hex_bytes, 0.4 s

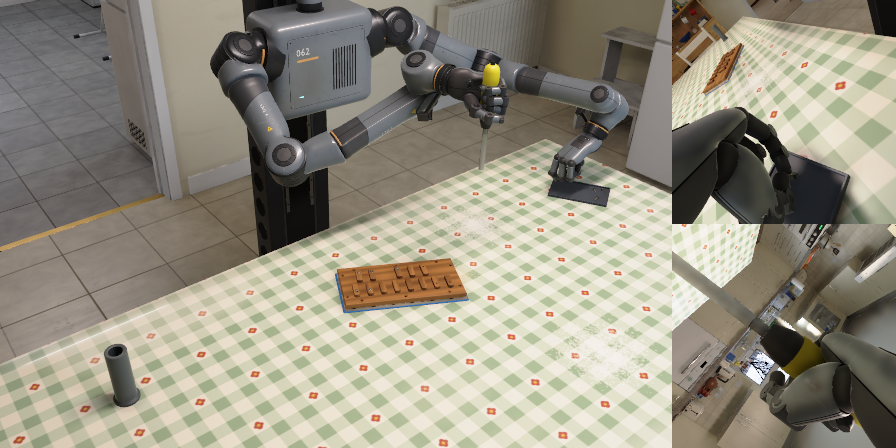R 308 567 1258, 18 2 -98, 98 2 19, 0, tips 38 58 105, 24 37 71, 6 36 70, -12 32 64. L 588 923 1601, 0 100 0, 86 0 52, 0, tips 18 -40 106, 24 -52 108, 6 -44 69, -13 -41 61. Base. Camera 950, -1 55 84, 100 2 0

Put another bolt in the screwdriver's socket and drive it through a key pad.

800800800800800800FFF800800800800800800800800800800800800800800800800800800FF5800800800800800800800800800800800800800800800
